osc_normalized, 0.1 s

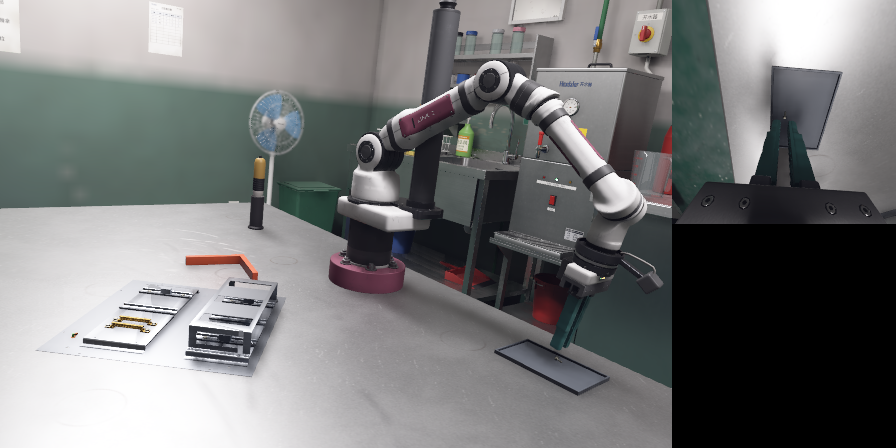R -65 441 40, 0 -18 -98, 100 3 0, 10. Camera 711 862 376, -57 -79 -22, -82 56 10

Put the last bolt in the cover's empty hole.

[0.003, -0.002, -0.030, 0.000, 0.000, 0.000, 0.74]
